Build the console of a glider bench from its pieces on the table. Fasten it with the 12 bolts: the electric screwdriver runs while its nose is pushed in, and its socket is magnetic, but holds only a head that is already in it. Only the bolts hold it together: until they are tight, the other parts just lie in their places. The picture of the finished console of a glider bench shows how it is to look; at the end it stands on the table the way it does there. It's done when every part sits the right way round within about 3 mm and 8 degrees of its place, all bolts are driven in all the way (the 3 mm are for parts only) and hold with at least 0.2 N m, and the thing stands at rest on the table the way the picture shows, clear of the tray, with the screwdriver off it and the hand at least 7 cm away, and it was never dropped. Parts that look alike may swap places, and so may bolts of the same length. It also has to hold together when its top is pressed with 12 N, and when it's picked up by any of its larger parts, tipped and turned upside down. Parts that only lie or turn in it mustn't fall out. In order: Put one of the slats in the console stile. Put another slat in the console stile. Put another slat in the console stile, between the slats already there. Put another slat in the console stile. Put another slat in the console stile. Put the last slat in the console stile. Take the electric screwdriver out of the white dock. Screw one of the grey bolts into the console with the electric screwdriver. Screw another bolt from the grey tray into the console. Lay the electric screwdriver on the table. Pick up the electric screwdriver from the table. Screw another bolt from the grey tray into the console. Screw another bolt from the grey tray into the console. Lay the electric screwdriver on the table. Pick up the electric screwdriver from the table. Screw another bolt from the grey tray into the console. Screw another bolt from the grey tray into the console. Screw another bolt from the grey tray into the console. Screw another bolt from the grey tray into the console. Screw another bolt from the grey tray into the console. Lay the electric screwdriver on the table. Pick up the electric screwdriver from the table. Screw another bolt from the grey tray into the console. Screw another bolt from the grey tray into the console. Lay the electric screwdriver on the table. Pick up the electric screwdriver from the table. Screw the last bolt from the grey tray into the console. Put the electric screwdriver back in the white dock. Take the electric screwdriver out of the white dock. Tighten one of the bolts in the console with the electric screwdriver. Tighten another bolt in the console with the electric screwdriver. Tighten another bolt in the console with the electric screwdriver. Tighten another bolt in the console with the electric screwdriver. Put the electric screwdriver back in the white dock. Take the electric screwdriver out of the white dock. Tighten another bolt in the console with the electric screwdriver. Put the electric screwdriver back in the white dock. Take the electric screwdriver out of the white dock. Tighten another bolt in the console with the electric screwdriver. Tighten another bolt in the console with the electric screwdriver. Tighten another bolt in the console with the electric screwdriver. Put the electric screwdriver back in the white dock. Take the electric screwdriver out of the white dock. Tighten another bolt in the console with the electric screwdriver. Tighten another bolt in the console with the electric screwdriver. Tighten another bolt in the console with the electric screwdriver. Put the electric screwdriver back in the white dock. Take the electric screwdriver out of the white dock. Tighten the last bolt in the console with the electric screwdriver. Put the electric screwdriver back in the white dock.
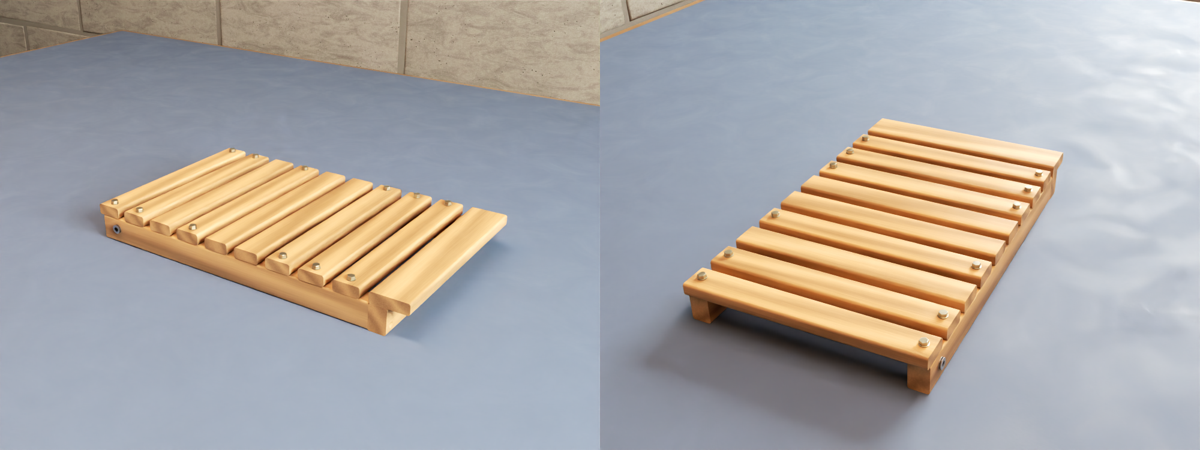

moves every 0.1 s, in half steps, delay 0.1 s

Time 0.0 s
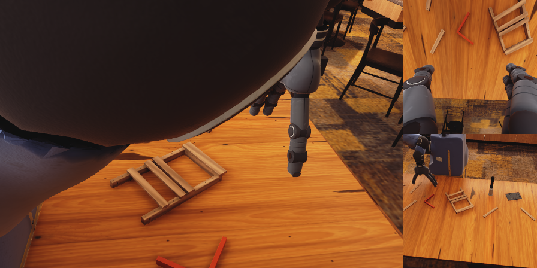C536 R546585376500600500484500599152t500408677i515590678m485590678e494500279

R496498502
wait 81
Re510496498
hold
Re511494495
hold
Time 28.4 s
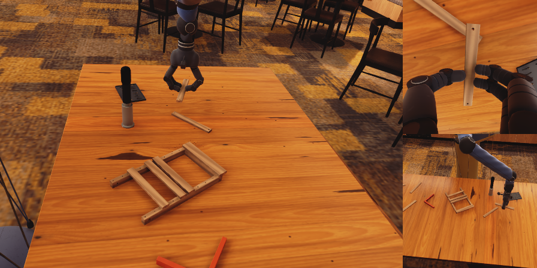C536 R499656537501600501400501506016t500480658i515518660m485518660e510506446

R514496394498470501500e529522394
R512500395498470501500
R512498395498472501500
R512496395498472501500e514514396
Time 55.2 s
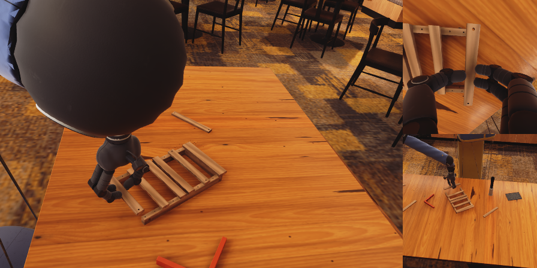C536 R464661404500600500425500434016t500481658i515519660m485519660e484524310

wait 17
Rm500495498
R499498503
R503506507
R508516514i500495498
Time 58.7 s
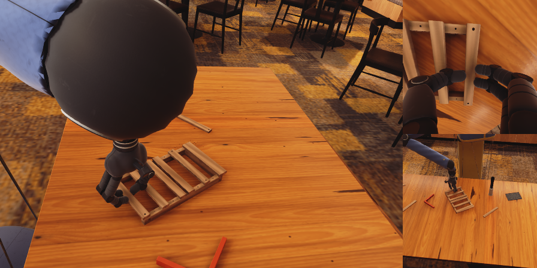C536 R468669407500600500425500434015t500481658i515519660m485519660e486528315

R498500501t500503499i500498499m500498499
Rt500499500i500501500m500501500
Rt500498500i500502500m500502500
R498498501t500497500i500504500m500504500
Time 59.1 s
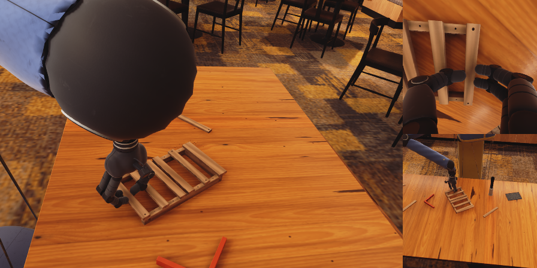C536 R468669407500600500425500434017t500480658i515519660m485519660e486528316

Rt500497500i500503500m500503500
hold
Rt500498500
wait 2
R498494501
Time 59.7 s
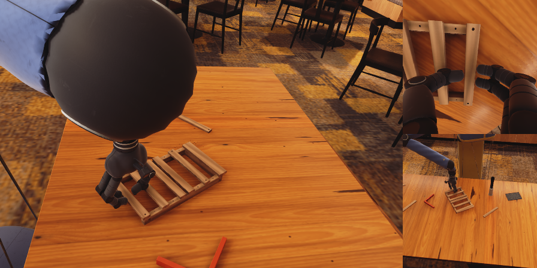C536 R468669407500600500425500434023t500477658i515522660m485522660e486528316

R498488501t500497501i500502500m500502500
R496480502t500499501i500501500m500501500
R496472502t500495500i500505500m500505500
R496464502t500496500
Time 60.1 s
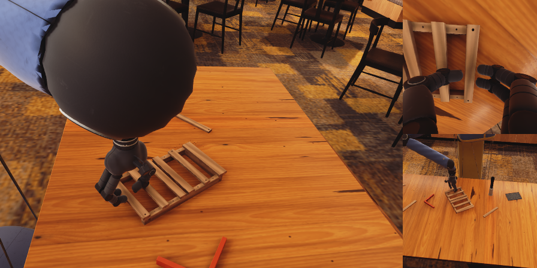C536 R468666407500600500425500434027t500474659i515524660m485524660e486527314

R498470501
R498486501
hold
hold
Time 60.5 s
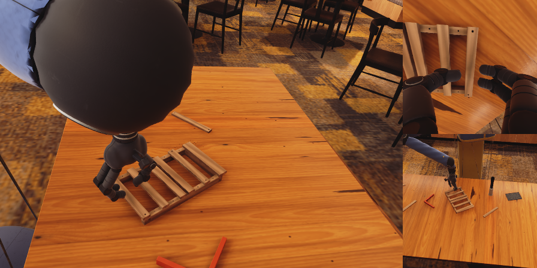C536 R468662407500600500425500434034t500471659i515527660m485527660e486525313

hold
hold
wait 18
R498490501
R501472497e498482490
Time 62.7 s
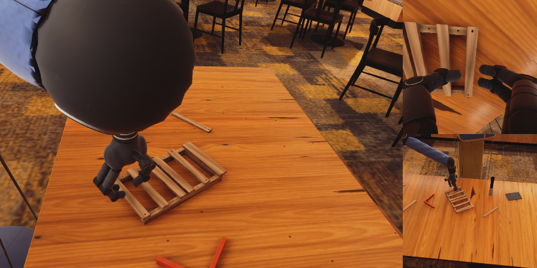C536 R468662407500600500425500434034t500471659i515527660m485527660e486525314

R510462487500498500500
R537472460500494500500
R558488432500490500500
R566498420500488500500e449476426
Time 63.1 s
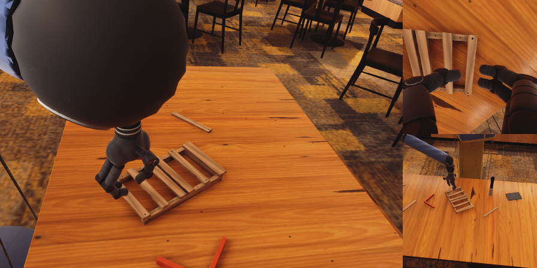C536 R473657401500600500427500431034t500471659i515527660m485527660e480520303

R567498422500486500500
R567496423499488498500
R566498420499488498500
R566498420499488498500e458486453
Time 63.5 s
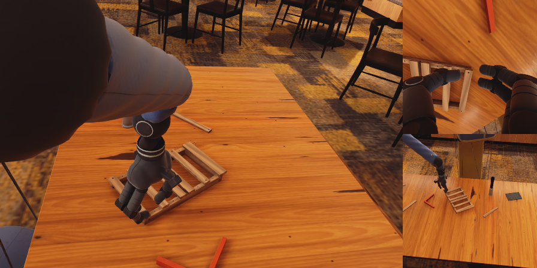C536 R489657383500600500435500424034t500471659i515527660m485527660e470516290

R566496420499488498500
R567494422499488498500
R567496422499488498500
R567496422499488498500e478490479
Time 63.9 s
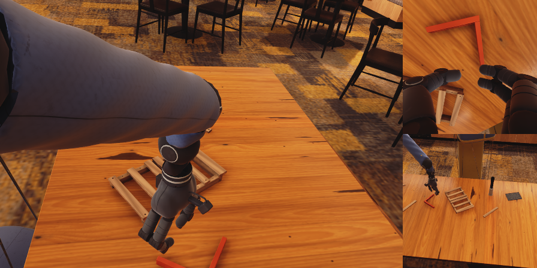C536 R502657368500600500441500419034t500471659i515527660m485527660e463514283

R564496421499488498500
R565496422499488498500
R565500422497488499500
R567498422497488499500
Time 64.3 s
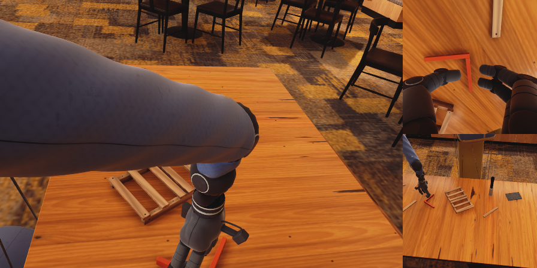C536 R519657348500600501450500413034t500471659i515527660m485527660e458513278

R567496422499488498500
R567498422499488498500
R564504425499490498500e514498513
R558516432499494498500
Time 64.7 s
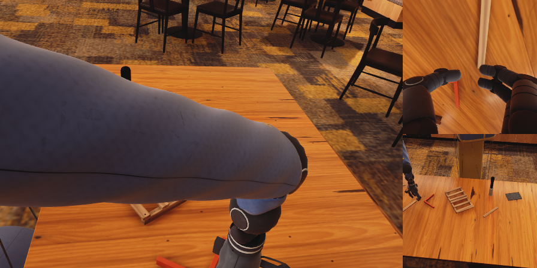C536 R534657330500600501459500409034t500471659i515527660m485527660e458512278

R549524442
R532522458
R518512477
R505504491
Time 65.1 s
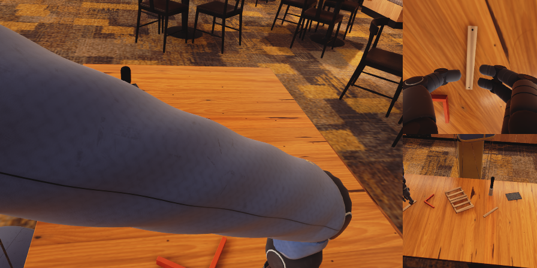C536 R544662319500600501460501408034t500471659i515527660m485527660e461514281

R499498498
hold
hold
hold
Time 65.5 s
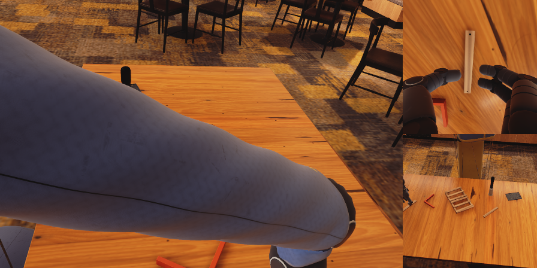C536 R545663318500600500460500408034t500471659i515527660m485527660e461514282

hold
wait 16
R496498502500498500500
R495512504
R496528506t500501500i500499500m500499500
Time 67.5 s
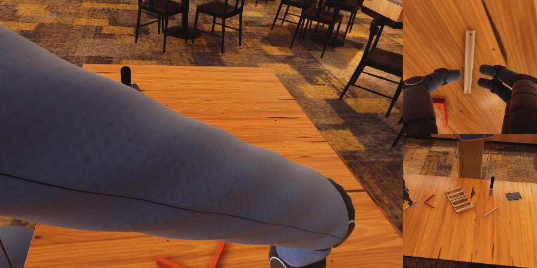C536 R545664318500600500461500408034t500471659i515527660m485527660e462514282

R496538506
R495542504t500503500i500497500m500497500
R495534504t500503499i500499499m500499499
R494522502t500505499i500498499m500498499
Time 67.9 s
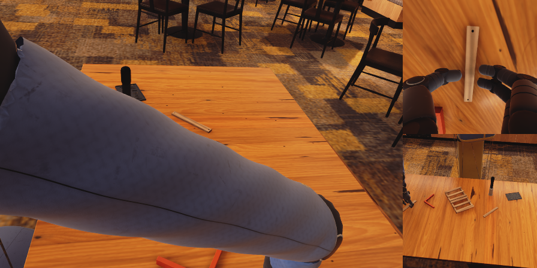C536 R544673319500600500461500408031t500473659i515526660m485526660e465517285

R496508502t500506497i500496498m500496498
Rt500505498i500497499
Rt500503499
Rt500496502i500502501m500502501
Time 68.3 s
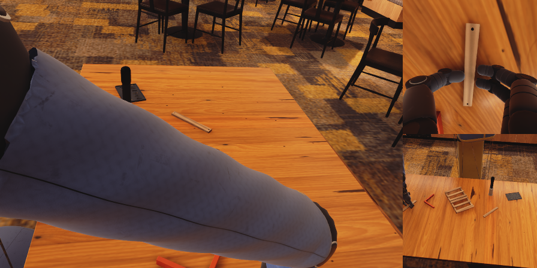C536 R544675319500600500461500408021t500479656i515523659m485522658e466518286

hold
hold
Rt500500501i500500501m500500501
R496498502t500503499i500498500m500498500
Rt500505498i500497499m500496499
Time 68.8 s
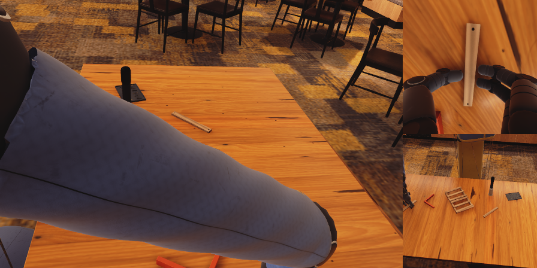C536 R544675319500600500461500408027t500475658i515524660m485524660e466518286

Rt500506497i500496498m500496498
Ri500496499m500496499
Rt500503499
R498496501t500502500i500498500
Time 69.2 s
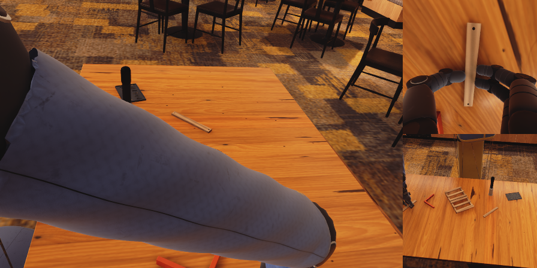C536 R544676319500600500461500408018t500481656i515521658m485521658e466518286

Rt500503500i500498500m500497500
Rt500504499i500497499m500497499
Rm500496499
Rt500504499i500496499
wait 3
Rm500496499
Rt500505498
R498498501
R498484501
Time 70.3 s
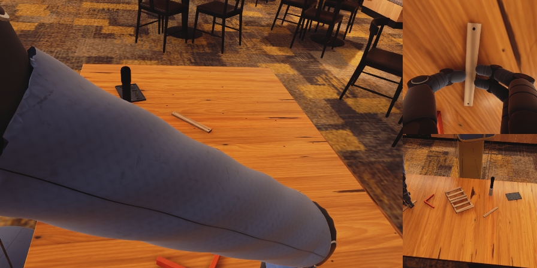C536 R544675319500600500461500408016t500481657i515520659m485520659e466518286

R498462501
R493434505i500496499m500495498
R489410511
R474420535500504500500e487478484
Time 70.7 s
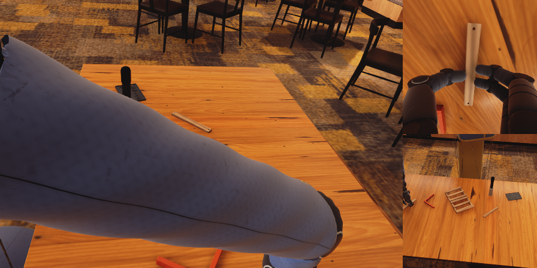C536 R544668320501600500461501408016t500481658i515520659m485520660e463516283

R458450564499510503500
R448478583499512503500t500506497i500496498
R443494590501512502500
R441498590501512502500
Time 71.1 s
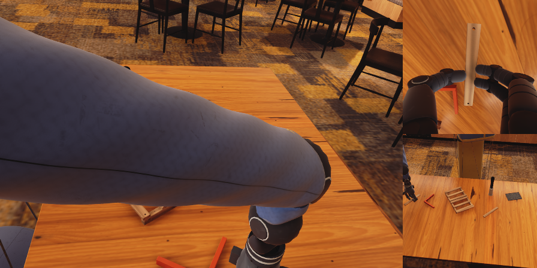C536 R535656334501600500455500411016t500481658i515520660m485520660e460512280

R441496590501512502500
R441496590500512500500e522502521
R443496590500512500500
R443496590501512502500
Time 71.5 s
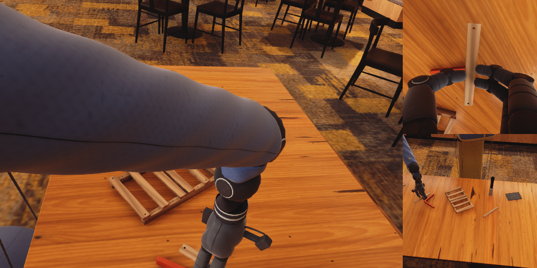C536 R522656354501600500446500416016t500481658i515520660m485520660e464513284

R441498590501512502500e530508531
R443498590502514499500
R443498590503512501500
R442498588501512502500e538508543
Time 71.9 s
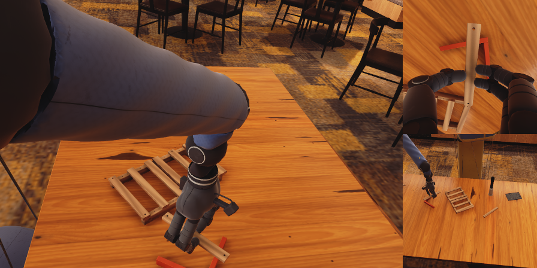C536 R510656374501600500438500421016t500482658i515520660m485520660e470515291

R442498588500512500500
R444496587500512500500
R441498586501512502500i500496499e541512556
R442498588501512502500
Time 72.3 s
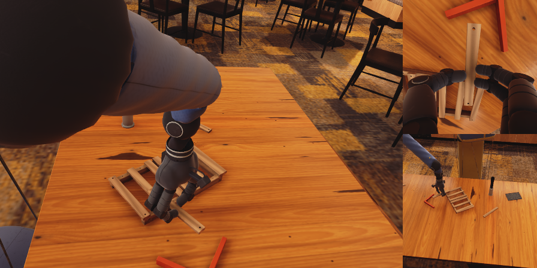C536 R499656391500600500432500427016t500482658i515520660m485520660e477517299

R442498588500512500500
R444504583500508500500
R447512575501504502500
R460514558e528518555
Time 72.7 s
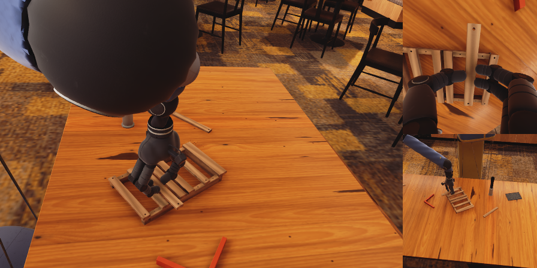C536 R486658412500600500426500433016t500482658i515520660m485520660e489522318

R473512540
R485504521
hold
hold
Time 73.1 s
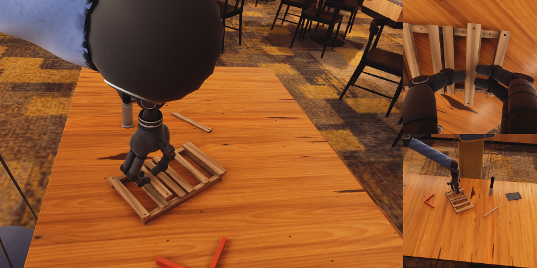C536 R481660419500600500426500433016t500482658i515520660m485520660e492524324

hold
R498498501
hold
hold
hold
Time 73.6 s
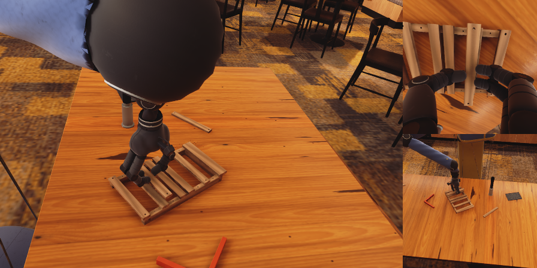C536 R481660419499600500426500433016t500482658i515520660m485520660e492524324

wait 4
Rt500506496
Rm500496499
hold
hold
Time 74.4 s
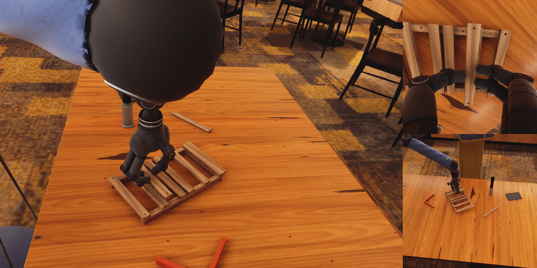C536 R481660419499600500426500433016t500482658i515520660m485520660e492524324

Ri500495498m500495498
hold
Rt500505497
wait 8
Ri500495497
hold
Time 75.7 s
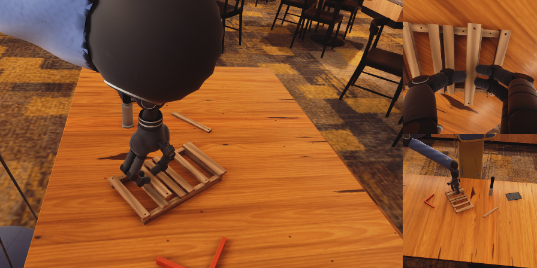C536 R481660419499600500426500433016t500482657i515520660m485520660e492524324

hold
hold
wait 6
R501500502
R508504509499502498500
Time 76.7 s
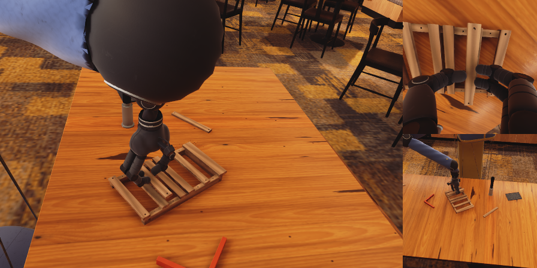C536 R481661419499600500426500433016t500482657i515520660m485520660e492524324

R513510516
R515516520
R513518516
R506518508t500505498
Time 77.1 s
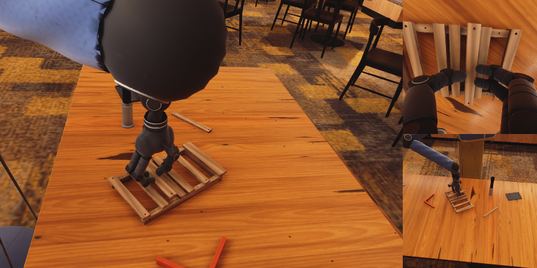C536 R484664422500600500425500434016t500482657i515520660m485520660e493525328

R499512503
R497504499
hold
hold
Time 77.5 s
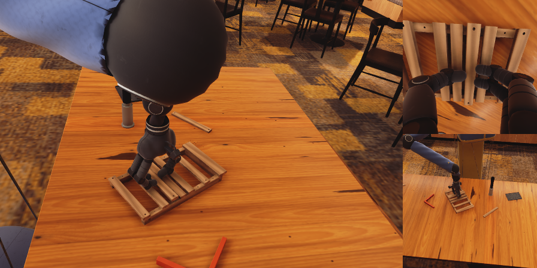C536 R485666423500600500425500434015t500482658i515520660m485520660e493527329

hold
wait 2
R498500501
R498504501
R496504502
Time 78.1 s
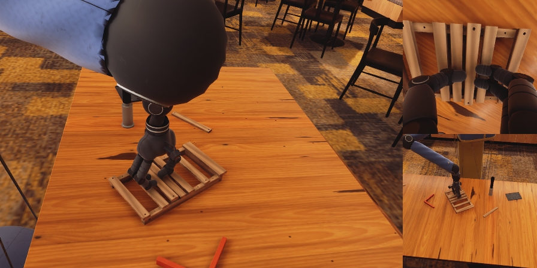C536 R485667423500600500425500434015t500482658i515520660m485520660e493528329

R496502502t500505497i500496498
Rt500502499i500498499m500498499
Rt500499500i500501500m500501500
Rt500498500i500502500m500502500
